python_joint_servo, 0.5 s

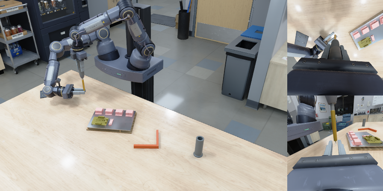R joints 22 90 32 56 17 92 54, 462 0 98, -57 82 0, 82 57 -1, 17. L joints -23 37 11 88 -25 68 34, 461 10 266, 1 -1 -100, 18 98 -1, 31. Torso joints 533. Base. Camera 1390 1195 1007, -67 -51 -54, -60 80 -2
right.servo_j([0.377, 1.565, 0.558, 0.984, 0.293, 1.601, 0.943])
right.gripper.move(0.017)
left.servo_j([-0.409, 0.653, 0.186, 1.530, -0.436, 1.182, 0.588])
left.gripper.move(0.031)
torso.move(0.533)
base.move(0.000, 0.000, 0.000)

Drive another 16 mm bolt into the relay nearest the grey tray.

right.servo_j([0.390, 1.534, 0.551, 0.979, 0.259, 1.612, 0.891])
left.servo_j([-0.415, 0.642, 0.189, 1.519, -0.430, 1.205, 0.586])
left.gripper.move(0.000)
